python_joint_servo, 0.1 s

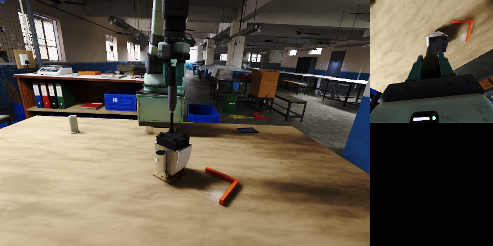R joints -21 19 -7 106 3 56 42, 424 86 340, -1 -1 -100, 49 87 -1, 37. Camera 1076 125 413, -95 1 -32, 0 100 4
arm.servo_j([-0.373, 0.326, -0.129, 1.845, 0.047, 0.978, 0.741])
arm.gripper.move(0.037)

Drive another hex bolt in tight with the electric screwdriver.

arm.servo_j([-0.371, 0.331, -0.128, 1.857, 0.050, 0.958, 0.739])
arm.gripper.move(0.000)
